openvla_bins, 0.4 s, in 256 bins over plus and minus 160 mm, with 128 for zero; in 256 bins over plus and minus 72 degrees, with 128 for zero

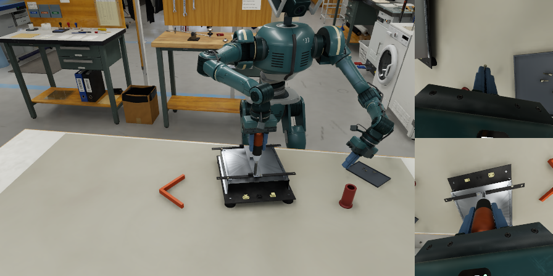R 180 33 1074, 2 84 53, -99 7 -8, 34. L 576 112 1235, -46 77 44, 88 32 36, 2. Base. Camera 822, -2 -85 -53

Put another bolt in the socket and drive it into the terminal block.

129 132 130 128 128 128 0 99 128 113 156 76 133 1 128 128 128
